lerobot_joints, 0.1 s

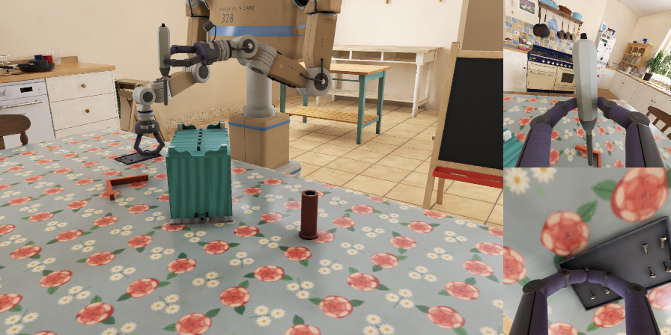R joints 5 -2 -1 78 12 -82 20, 335 -282 1, 0 0 -100, 86 -51 0, 0, tips 0 -9 129, 0 7 130. L joints 8 5 -24 117 0 -37 117, 521 96 401, 92 -38 -8, -33 -88 33, 23, tips 0 20 145, 0 -19 146. Torso joints 636. Base. Camera 1268 1015 494, -72 -61 -33, -64 77 -1
{"right_j1.pos": 4.6, "right_j2.pos": -1.7, "right_j3.pos": -0.7, "right_j4.pos": 77.9, "right_j5.pos": 12.2, "right_j6.pos": -82.2, "right_j7.pos": 19.8, "right_grip.pos": 0, "right_thumb_x.pos": 0.0, "right_thumb_y.pos": -8.7, "right_thumb_z.pos": 129.2, "right_index_x.pos": 0.0, "right_index_y.pos": 6.7, "right_index_z.pos": 129.8, "left_j1.pos": 7.7, "left_j2.pos": 5.1, "left_j3.pos": -23.6, "left_j4.pos": 117.3, "left_j5.pos": -0.2, "left_j6.pos": -37.0, "left_j7.pos": 116.9, "left_grip.pos": 18, "left_thumb_x.pos": 0.0, "left_thumb_y.pos": 20.3, "left_thumb_z.pos": 145.2, "left_index_x.pos": 0.0, "left_index_y.pos": -19.4, "left_index_z.pos": 146.2, "t1.pos": 635.5, "forward.pos": 0.0, "left.pos": 0.0, "turn_left.pos": 0.0}

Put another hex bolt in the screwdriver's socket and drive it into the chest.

{"right_j1.pos": 4.6, "right_j2.pos": -1.7, "right_j3.pos": -0.6, "right_j4.pos": 77.7, "right_j5.pos": 12.2, "right_j6.pos": -82.1, "right_j7.pos": 19.8, "right_grip.pos": 0, "right_thumb_x.pos": 0.0, "right_thumb_y.pos": -6.1, "right_thumb_z.pos": 128.2, "right_index_x.pos": 0.0, "right_index_y.pos": 1.6, "right_index_z.pos": 127.7, "left_j1.pos": 7.7, "left_j2.pos": 5.1, "left_j3.pos": -23.6, "left_j4.pos": 117.4, "left_j5.pos": -0.2, "left_j6.pos": -37.0, "left_j7.pos": 116.9, "left_grip.pos": 7, "left_thumb_x.pos": 0.0, "left_thumb_y.pos": -5.1, "left_thumb_z.pos": 133.9, "left_index_x.pos": 0.0, "left_index_y.pos": 20.3, "left_index_z.pos": 122.5, "t1.pos": 635.6, "forward.pos": 0.0, "left.pos": 0.0, "turn_left.pos": 0.0}
